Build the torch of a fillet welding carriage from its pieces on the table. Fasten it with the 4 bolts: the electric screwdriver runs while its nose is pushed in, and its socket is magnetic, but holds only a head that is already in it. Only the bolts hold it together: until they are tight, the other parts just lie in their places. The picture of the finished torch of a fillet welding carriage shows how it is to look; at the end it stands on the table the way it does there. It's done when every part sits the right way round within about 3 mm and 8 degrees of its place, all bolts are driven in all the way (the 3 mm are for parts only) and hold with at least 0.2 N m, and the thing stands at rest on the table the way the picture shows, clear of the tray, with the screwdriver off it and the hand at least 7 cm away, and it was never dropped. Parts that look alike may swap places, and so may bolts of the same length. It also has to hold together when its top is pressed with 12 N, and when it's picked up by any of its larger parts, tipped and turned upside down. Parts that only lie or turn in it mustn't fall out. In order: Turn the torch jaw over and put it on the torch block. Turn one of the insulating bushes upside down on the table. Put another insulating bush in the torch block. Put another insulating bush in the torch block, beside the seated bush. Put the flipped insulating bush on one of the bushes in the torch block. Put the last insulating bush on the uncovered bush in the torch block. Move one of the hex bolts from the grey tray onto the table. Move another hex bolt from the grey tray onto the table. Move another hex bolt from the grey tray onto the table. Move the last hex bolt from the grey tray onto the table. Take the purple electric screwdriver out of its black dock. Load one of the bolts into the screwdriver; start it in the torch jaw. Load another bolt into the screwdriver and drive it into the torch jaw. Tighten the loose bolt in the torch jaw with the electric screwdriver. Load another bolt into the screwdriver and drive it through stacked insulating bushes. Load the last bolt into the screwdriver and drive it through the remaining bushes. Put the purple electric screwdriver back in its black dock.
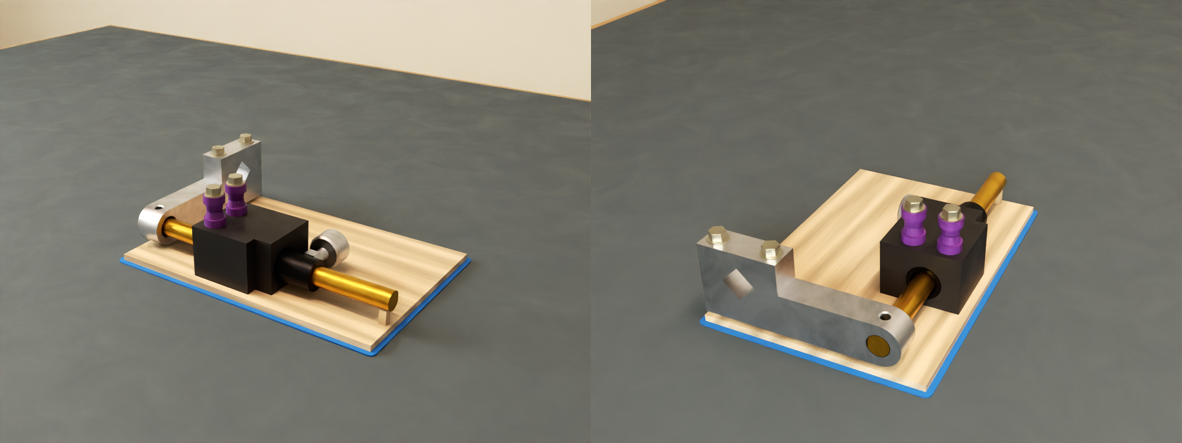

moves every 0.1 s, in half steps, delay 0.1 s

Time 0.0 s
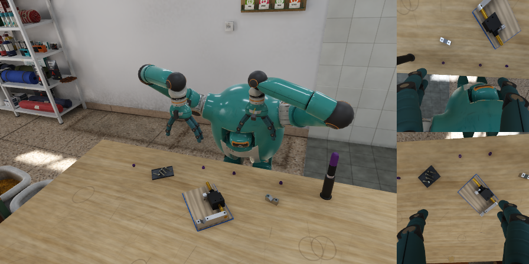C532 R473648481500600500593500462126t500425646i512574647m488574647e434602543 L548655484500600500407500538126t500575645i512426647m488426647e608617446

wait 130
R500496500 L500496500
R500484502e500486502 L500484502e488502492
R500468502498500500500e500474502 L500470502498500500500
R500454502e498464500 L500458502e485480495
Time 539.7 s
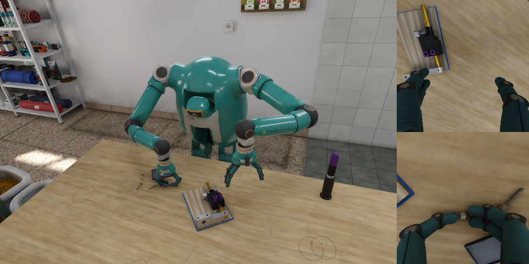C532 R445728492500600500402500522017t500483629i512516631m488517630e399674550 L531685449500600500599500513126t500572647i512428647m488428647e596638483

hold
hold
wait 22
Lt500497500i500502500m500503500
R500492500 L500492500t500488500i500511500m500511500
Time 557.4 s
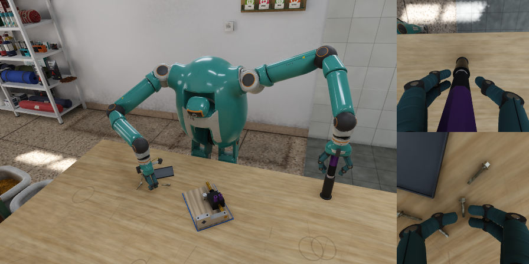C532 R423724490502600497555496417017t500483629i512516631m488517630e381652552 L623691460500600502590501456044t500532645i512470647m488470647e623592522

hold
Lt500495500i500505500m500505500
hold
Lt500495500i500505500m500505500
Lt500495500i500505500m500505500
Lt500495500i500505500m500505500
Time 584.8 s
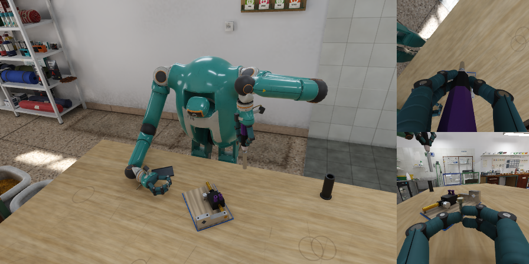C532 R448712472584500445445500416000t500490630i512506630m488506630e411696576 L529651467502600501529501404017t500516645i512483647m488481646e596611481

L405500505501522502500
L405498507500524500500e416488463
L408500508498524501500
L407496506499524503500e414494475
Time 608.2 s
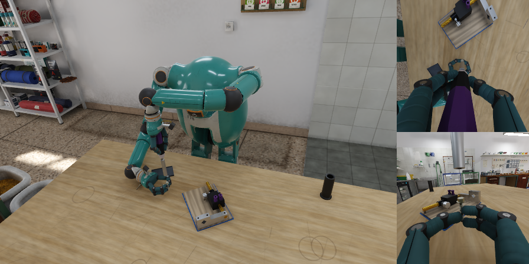C532 R448712472584500445445500416000t500490630i512506631m488507631e411696576 L448659471502600500471501404016t500516645i512484647m488481646e521610475

L501522502
L501522502
L500524500
L498522501
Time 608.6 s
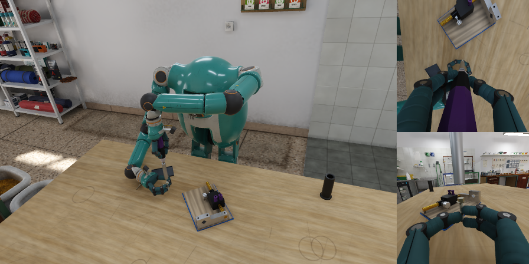C532 R448712472584500445445500416000t500490630i512506631m488507631e411696576 L448664472502600500471500404016t500516645i512484647m488481646e521612475

L498516501
L498508501
L500504500
hold
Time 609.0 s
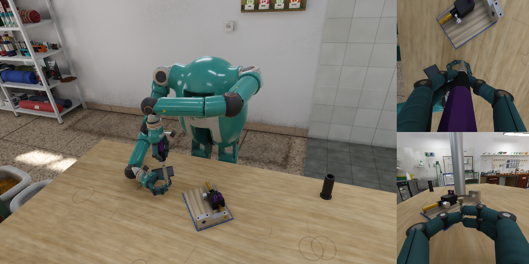C532 R448712472584500445445500416000t500490630i512506631m488507631e411696576 L448667472502600500471500404016t500516645i512484647m488481646e521615475

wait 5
Ri500492496
hold
hold
hold
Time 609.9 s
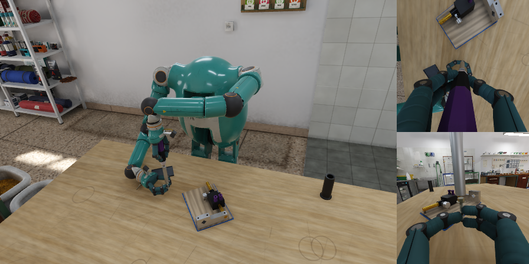C532 R448712472584500445445500416000t500490630i512507631m488507631e411696576 L448667472502600500471500404016t500516645i512484647m488481646e521615475

Ri500491495
hold
hold
hold
hold
L500500500
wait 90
L500500500
L500502500
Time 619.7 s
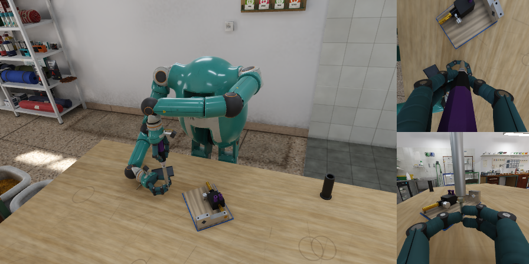C532 R448712472584500445445500416000t500490630i512507631m488507631e411696576 L448667472502600500471500404016t500516645i512484647m488481646e521615475

L500502500
L500502500
hold
L500500500
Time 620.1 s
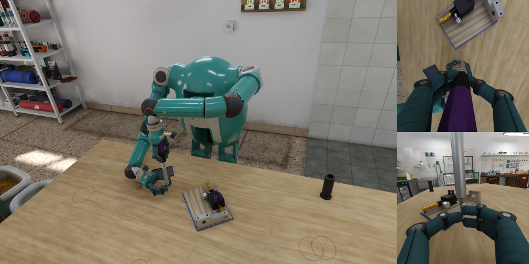C532 R448712472584500445445500416000t500490630i512507631m488507631e411696576 L448668472502600500471500404016t500516645i512484647m488481646e521615475

L500500500
L500502500
L501502502
L500498500
hold
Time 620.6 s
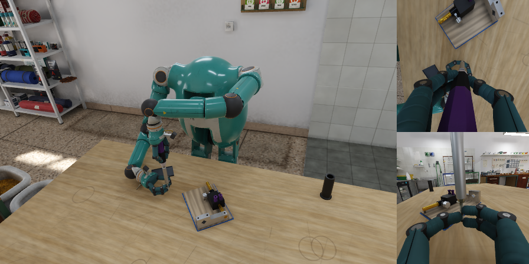C532 R448712472584500445445500416000t500490630i512507631m488507631e411696576 L448669472502600500471500404016t500516645i512484647m488481646e521616475

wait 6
L500500500
L500502500
L500502500500496500500
L500502500500486500500
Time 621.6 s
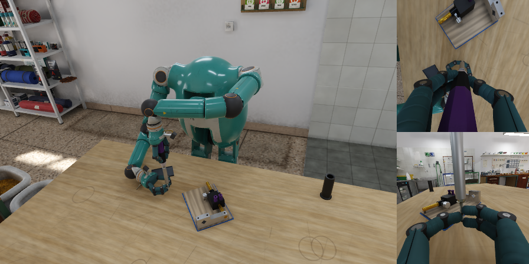C532 R448712472584500445445500416000t500490630i512507631m488507631e411696576 L448669471502600500471501404016t500516645i512484647m488481646e521616475

L500500500498482501500
hold
L500496500500506500500
L500496500500528500500
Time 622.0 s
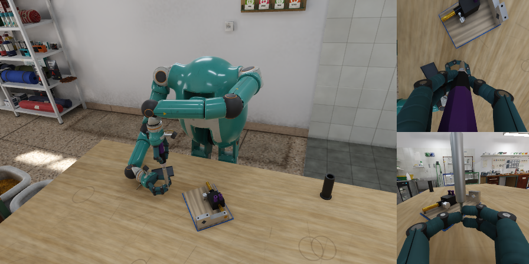C532 R448711472584500445445500416000t500490630i512507631m488507631e411696576 L448669471502600500479500402016t500516645i512484647m488481646e521616475

L498496501500534500500
L500494500500520500500
L500494500500502500500
L500494500498486501500
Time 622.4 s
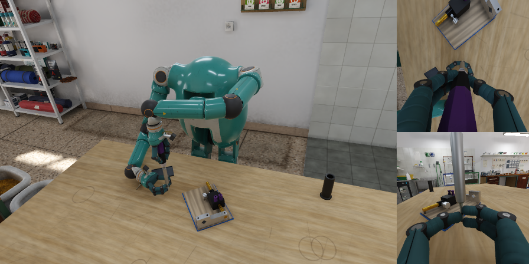C532 R448712472584500445445500416000t500490630i512506631m488507631e411696576 L448669472502600500463501407016t500516645i512484647m488481646e521616475

L500496500498482501500
hold
hold
hold
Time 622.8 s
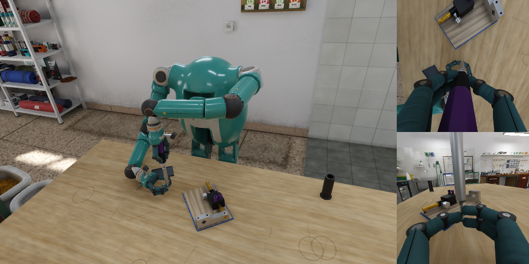C532 R448712472584500445445500416000t500490630i512507631m488507631e411696576 L448669472502600500471500404016t500516645i512484647m488481646e521616475

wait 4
Ri500491494 L500500500
L500502500
L500502500500498500500
hold
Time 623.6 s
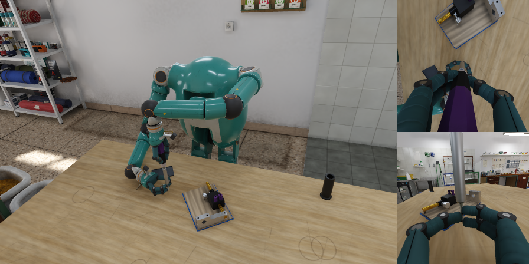C532 R448712472584500445445500416000t500490630i512506631m488507631e411696576 L448670471502600500471501404016t500516645i512484647m488481646e521617475

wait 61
Rt500510492i500492495m500492496
Rt500505497i500496498m500497498
Rt500499500i500501500m500501500
Rt500498500i500502500m500502500
Rt500496500i500504500m500504500
Rt500495500i500505500m500505500
Rt500493500i500509500m500508500
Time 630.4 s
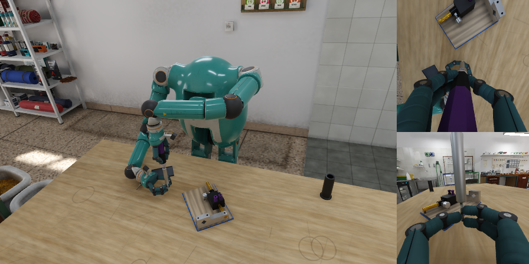C532 R448712472584500445445500416003t500488630i512508631m488508631e411696576 L448670471502600500472500404016t500516645i512484647m488481646e521617475

R500500500t500495500
hold
hold
hold
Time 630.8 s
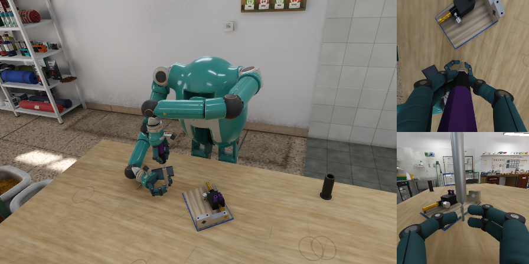C532 R448712472584500445445500416017t500482630i512516631m488516631e411696576 L448670471502600500472500404016t500516645i512484647m488481646e521617475

hold
Rt500501500
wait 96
R497500503 L504496498
R490500506 L510492494
R482502514501500502500 L518486486
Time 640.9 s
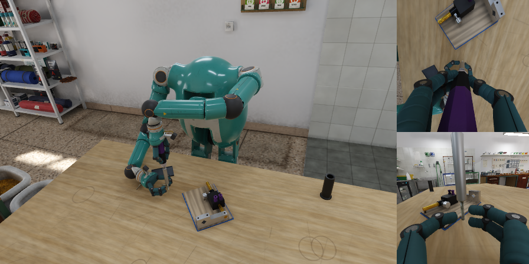C532 R447712472584500445445500416017t500483630i512517631m488516631e411696576 L448669471502600500472500404016t500516645i512484647m488481646e521617475

R472502522502500504500 L529480477
R469502524506498510500 L536480468
R480502519513494521500 L541486457500496500500
R490502517519492531500 L542490446500494500500e537490489
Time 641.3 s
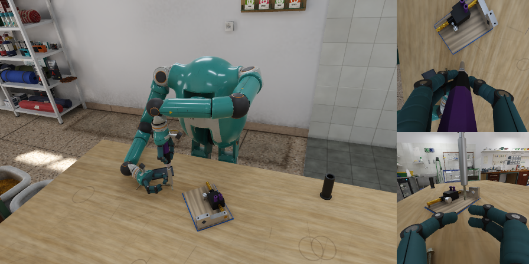C532 R442712476584507446446500416017t500483630i512517631m488516631e407695580 L455666465502600500472500404016t500516645i512484647m488481646e527615473

R494502518524490542500 L548492433500492500500
R495504519527488549500 L552492422500492500500
R498506522527486554500 L556492421500492500500
R498506522526486557500 L557490422500492500500
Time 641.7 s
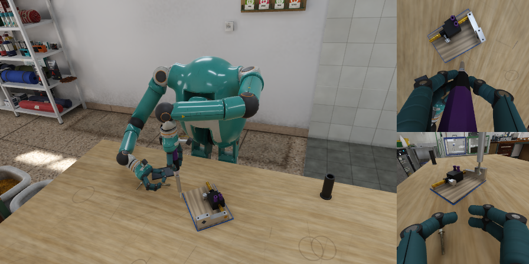C532 R440714481579544458453499411017t500483630i512517631m488516631e394687581 L466664450502600500478500403016t500516645i512484647m488481646e535614470

R499506520525486557500 L556488425500492500500
R500508522525486557500 L553490428500492500500
R500510522522488558500 L546492438499492498500
R500510522520488559500 L536498451e509492501
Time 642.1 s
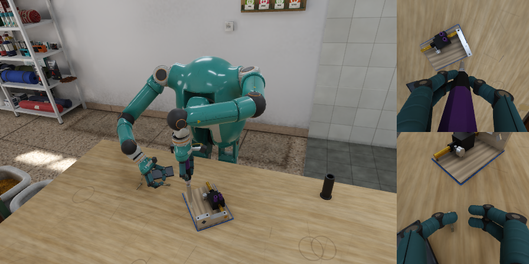C532 R440717486555580477464498407017t500483630i512517631m488516631e384674572 L478663434502600501484501401016t500516645i512484647m488481646e541614469

R501508523520488559500 L524508469498498501500
R502508521517488556500 L514516481498498501500
R503508518512488551500 L506516493
R502510514510490541500 L502512499
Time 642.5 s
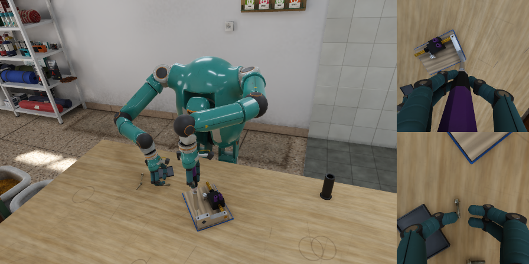C532 R439720491518598491473496404017t500483630i512517631m488516631e385666559 L482665427502600500486500401016t500516645i512484647m488481646e543614469

R500514511507494527500
R500516506504496516500 L498500501
R499516503 L498498501
R500514500501500502500
